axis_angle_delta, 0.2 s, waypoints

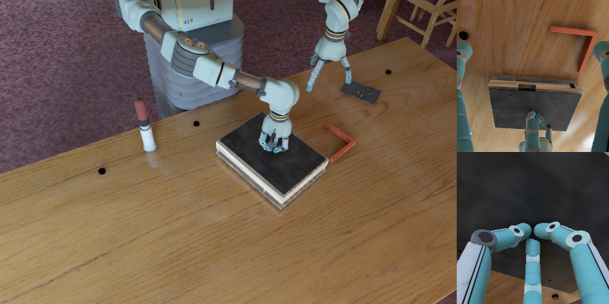R 581 46 82, -2 0 -100, -97 -25 2, 6, tips 0 -11 146, 9 6 146, -10 6 146. L 488 282 230, 0 0 -100, 64 77 0, 142, tips 0 82 146, 71 -41 146, -71 -41 147. Base. Camera 1203 -451 1002, -56 30 -77, 45 89 1

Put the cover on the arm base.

right position: 0.0 0.0 -0.3; rotation: -0.13 0.21 -0.97 0.4; gripper: 0.0; thumb: 0.0 0.2 -0.1; index: -1.1 -0.3 -0.6; middle: 1.2 -0.2 -0.6
left position: 0.0 0.0 0.0; rotation: 1.00 -0.04 -0.05 0.1; thumb: 0.0 0.0 0.0; index: 0.0 0.0 0.0; middle: 0.0 0.0 0.0
base: 0.0 0.0 0.0
